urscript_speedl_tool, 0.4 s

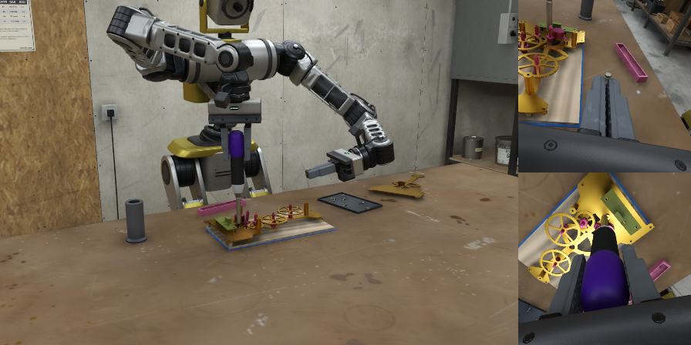R -50 261 1146, 2 100 2, -100 2 3, 35. L 132 354 1333, -93 21 -31, -31 0 95, 2. Base. Camera 450, 0 25 97, 100 1 0

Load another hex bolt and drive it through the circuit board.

speedl(in_tool([-0.004, 0.003, 0.000, 0.00, 0.00, 0.00]), a=5) # right
rq_move(198) # right
speedl(in_tool([0.000, 0.000, 0.000, 0.00, 0.00, 0.00]), a=5) # left
rq_move(248) # left
set_base([0.000, 0.000, 0.000])
